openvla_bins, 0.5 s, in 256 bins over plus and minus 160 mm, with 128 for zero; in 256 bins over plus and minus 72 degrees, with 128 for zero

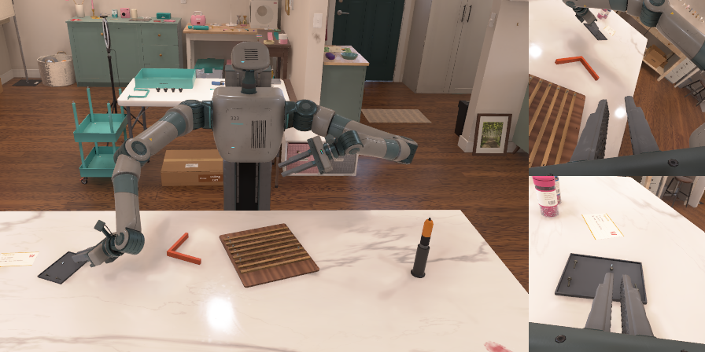R -619 269 1569, -81 27 52, 39 -43 82, 11. L 69 -24 1705, -92 37 15, -31 -90 31, 24. Base. Camera 1775, 3 -89 -45

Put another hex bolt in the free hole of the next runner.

120 138 132 128 127 129 22 128 128 128 128 128 128 49 128 128 128
